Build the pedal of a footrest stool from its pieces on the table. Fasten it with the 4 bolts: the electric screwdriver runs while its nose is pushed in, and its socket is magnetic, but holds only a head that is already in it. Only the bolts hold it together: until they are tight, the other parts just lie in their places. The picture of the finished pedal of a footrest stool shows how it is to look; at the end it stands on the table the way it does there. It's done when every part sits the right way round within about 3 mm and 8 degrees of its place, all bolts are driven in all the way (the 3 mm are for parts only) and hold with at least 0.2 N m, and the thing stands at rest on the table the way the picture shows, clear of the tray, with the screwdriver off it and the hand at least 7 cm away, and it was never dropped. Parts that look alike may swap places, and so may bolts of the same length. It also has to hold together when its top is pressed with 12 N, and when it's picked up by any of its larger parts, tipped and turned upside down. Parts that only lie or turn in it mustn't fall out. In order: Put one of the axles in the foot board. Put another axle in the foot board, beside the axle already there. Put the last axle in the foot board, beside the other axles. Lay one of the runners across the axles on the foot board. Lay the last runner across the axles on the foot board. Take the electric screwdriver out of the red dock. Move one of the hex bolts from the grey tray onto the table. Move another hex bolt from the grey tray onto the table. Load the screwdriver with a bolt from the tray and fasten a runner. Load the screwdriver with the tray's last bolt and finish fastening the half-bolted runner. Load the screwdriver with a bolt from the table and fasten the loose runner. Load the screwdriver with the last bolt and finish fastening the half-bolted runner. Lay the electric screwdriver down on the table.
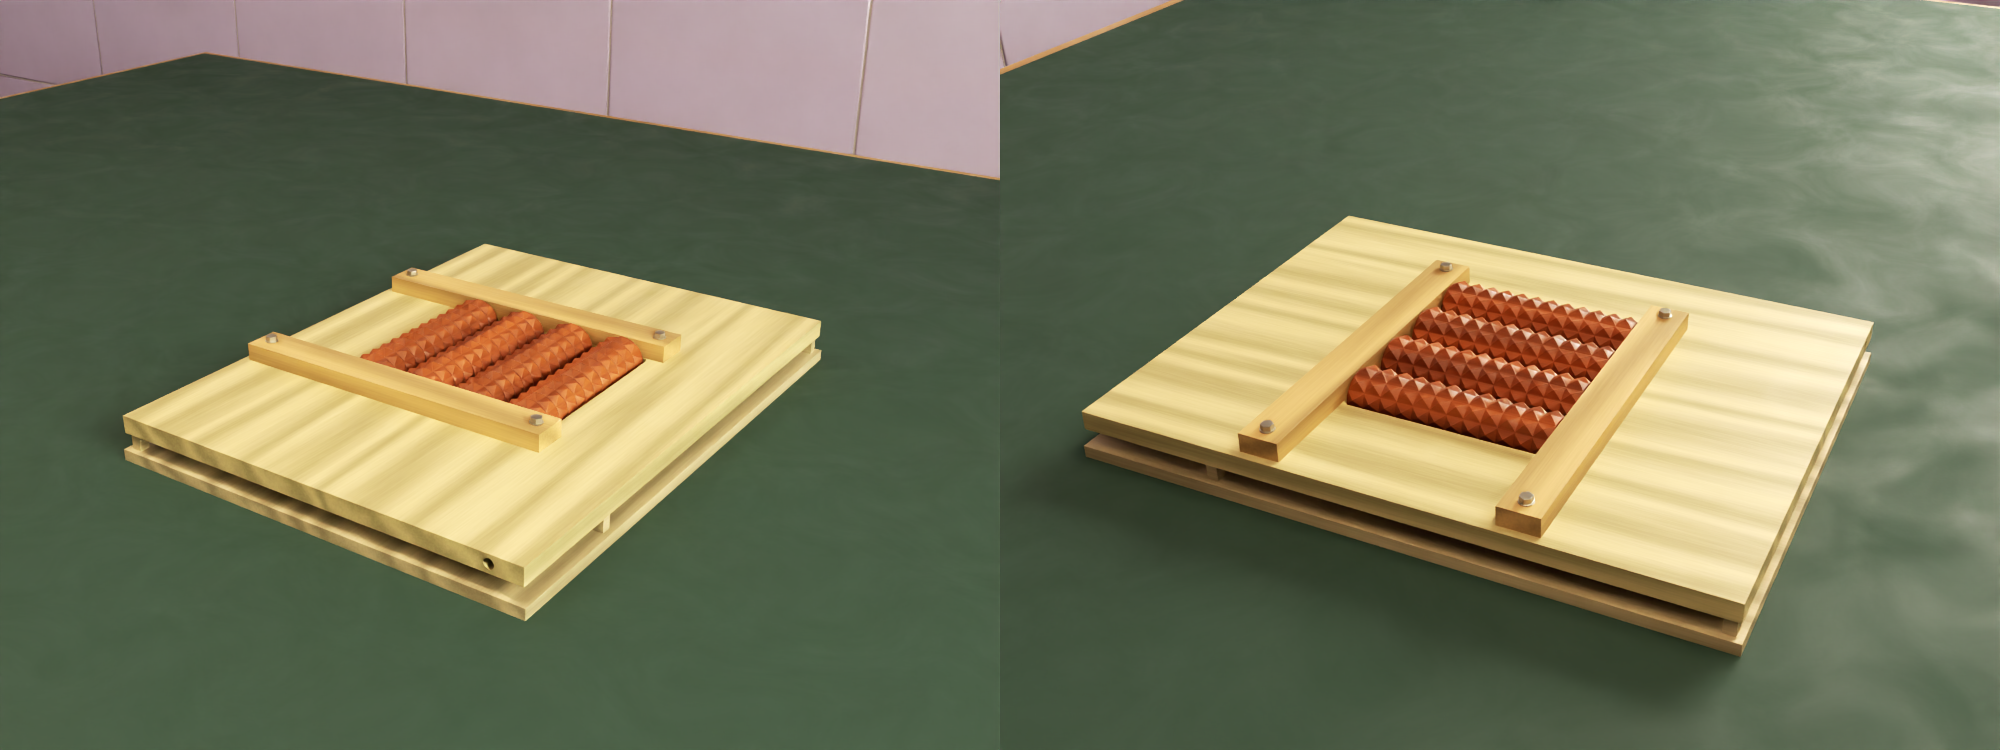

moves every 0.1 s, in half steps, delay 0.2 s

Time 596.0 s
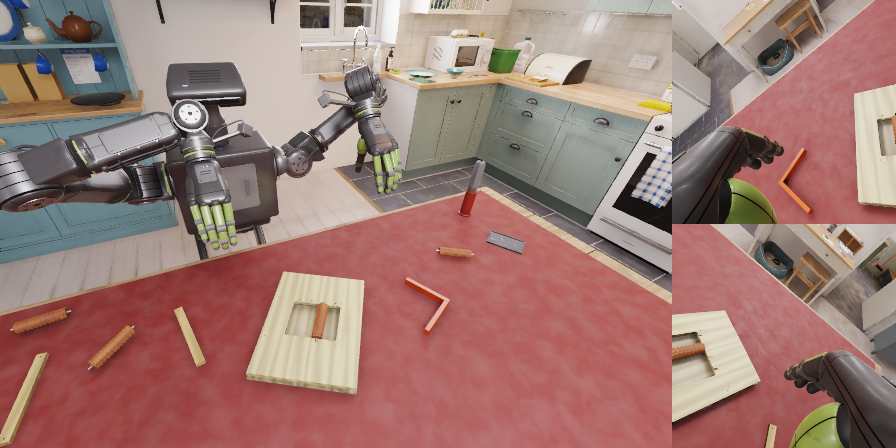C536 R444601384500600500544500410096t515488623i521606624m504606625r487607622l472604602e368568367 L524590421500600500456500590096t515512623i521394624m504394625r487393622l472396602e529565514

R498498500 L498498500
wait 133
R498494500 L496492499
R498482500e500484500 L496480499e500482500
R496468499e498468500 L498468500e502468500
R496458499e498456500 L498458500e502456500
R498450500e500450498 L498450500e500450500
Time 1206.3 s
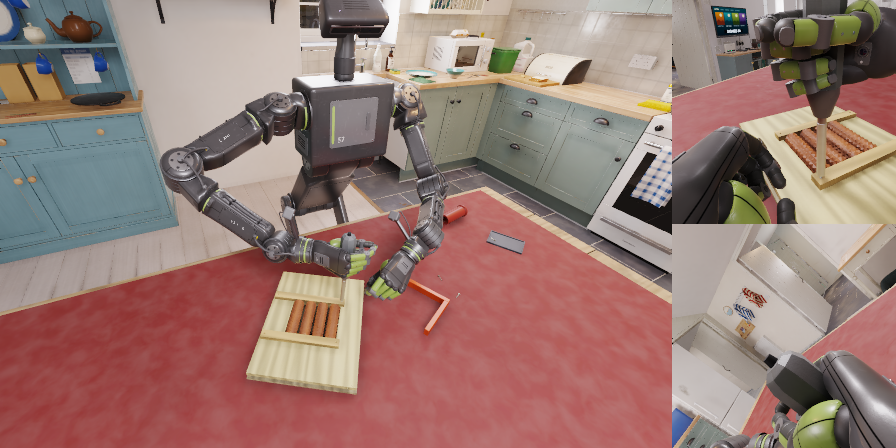C536 R524620393590500544544497410000t516548620i517560622m506543578r490538574l478535571e411588421 L525656391436577498527524593003t518466606i518440608m507457574r490460566l478461559e586631485

hold
R500510502
hold
hold
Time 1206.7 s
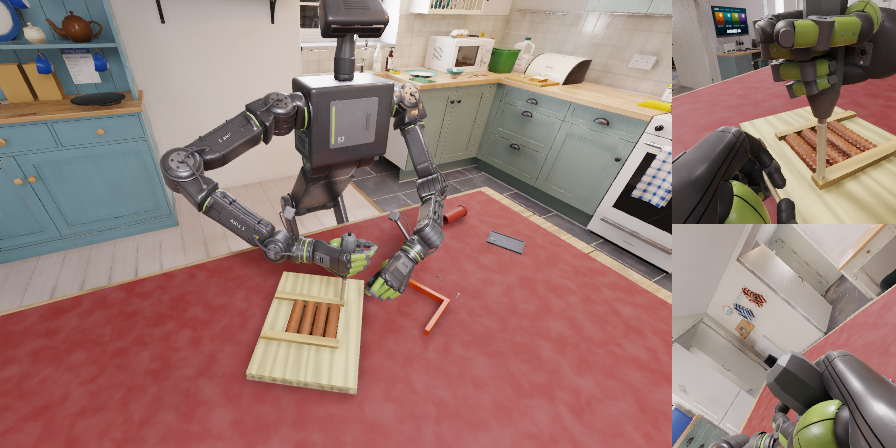C536 R524620393590500544544497410000t516548620i517560622m506543578r490538574l478535571e411588421 L525656391436577498527524593003t518466606i518440608m507457574r490460566l478461559e586631485

R500512502
hold
R499510504
hold
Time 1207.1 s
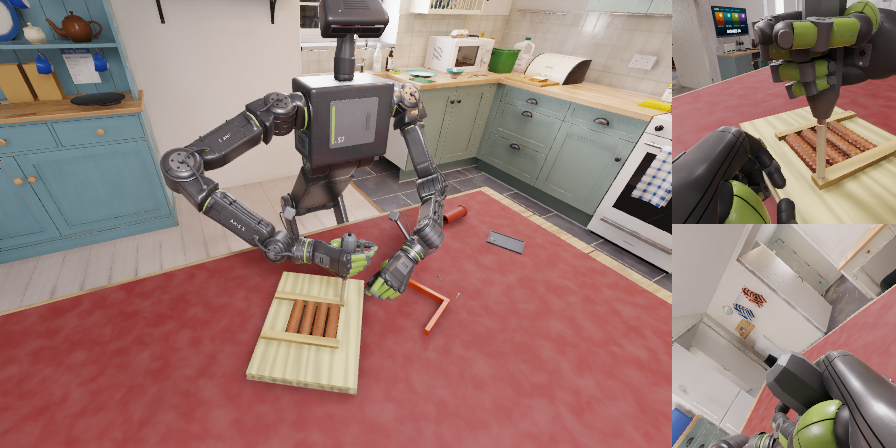C536 R524620393590500544544497410000t516548620i517560622m506543578r490538574l478535571e411588421 L525656391436577498527524593003t518466606i518440608m507457574r490460566l478461559e586631485

R500510502
hold
hold
hold
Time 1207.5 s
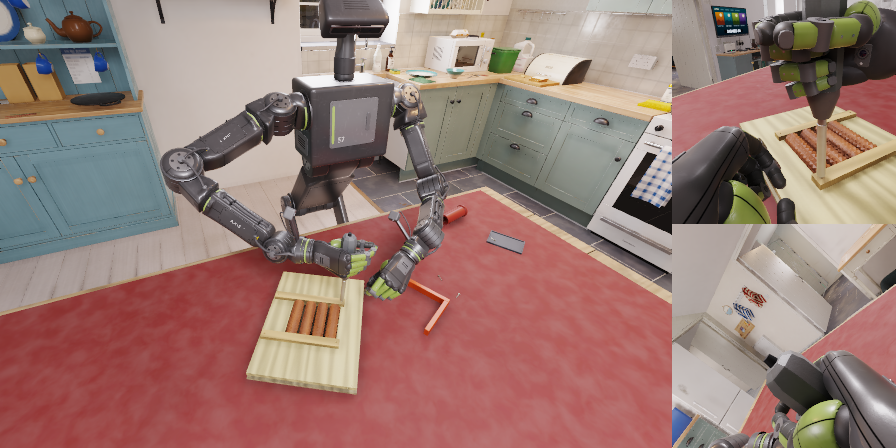C536 R524620393590500544544497410000t516548620i517560622m506543578r490538574l478535571e411588421 L525656391436577498527524593003t518466606i518440608m507457574r490460566l478461559e586631485

R500512502
hold
L502498502
hold
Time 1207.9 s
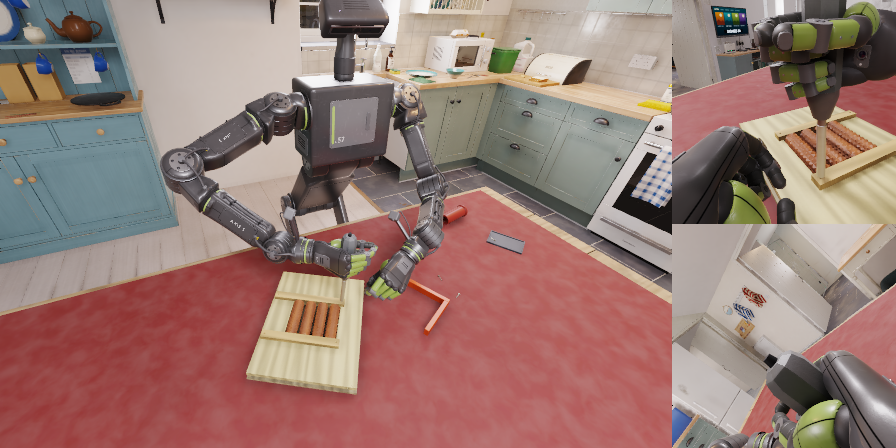C536 R525620393590500544544497410000t516548620i517560622m506543578r490538574l478535571e411588421 L525656391436577498527524593003t518466606i518440608m507457574r490460566l478461559e586631485

hold
hold
hold
hold
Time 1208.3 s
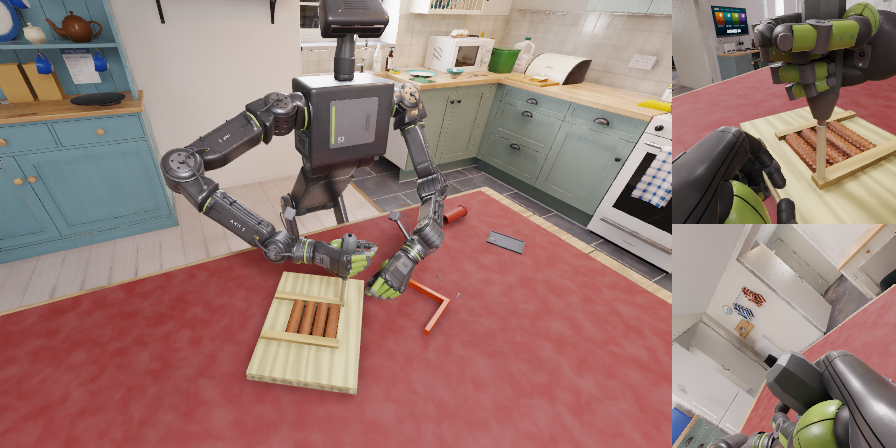C536 R525620393590500544544497410000t516548620i517560622m506543578r490538574l478535571e411588421 L525656391436577498527524593003t518466606i518440608m507457574r490460566l478461559e586631485

hold
hold
hold
R499510504
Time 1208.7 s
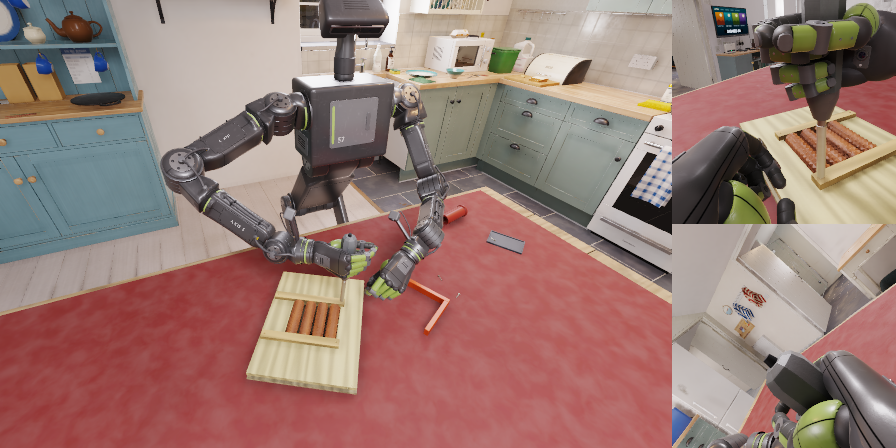C536 R525620393590500544544497410000t516548620i517560622m506543578r490538574l478535571e411588421 L525656391436577498527524593003t518466606i518440608m507457574r490460566l478461559e586632485

R499512504
hold
hold
hold
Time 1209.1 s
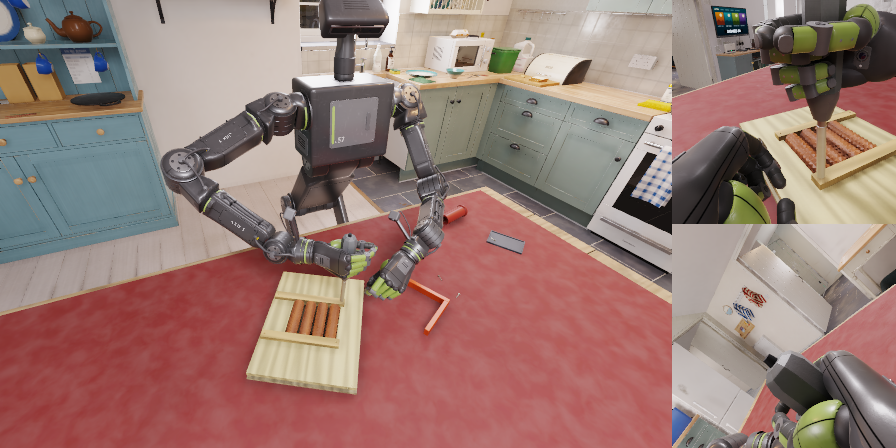C536 R525621393590500544544497410000t516548620i517560622m506543578r490538574l478535571e411588421 L525656391436577498527524593003t518466606i518440608m507457574r490460566l478461559e586632485

hold
hold
hold
hold
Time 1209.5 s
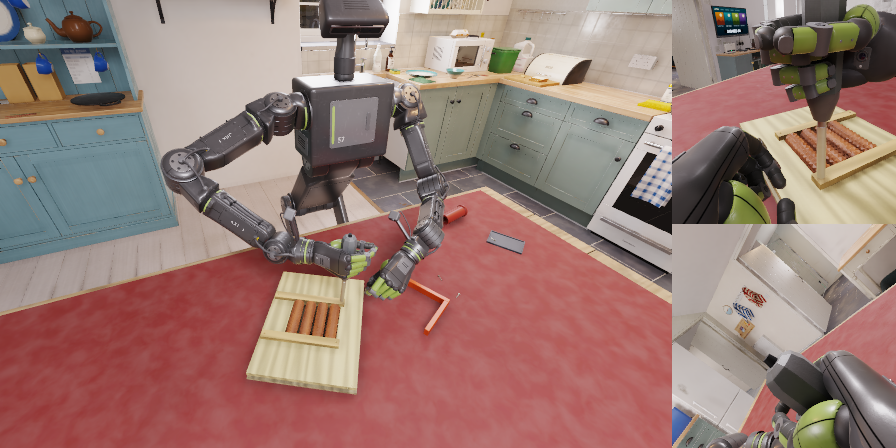C536 R525621393590500544544497410000t516548620i517560622m506543578r490538574l478535571e411589421 L525656391436577498527524593003t518466606i518440608m507457574r490460566l478461559e586632485

hold
R500512502
hold
hold
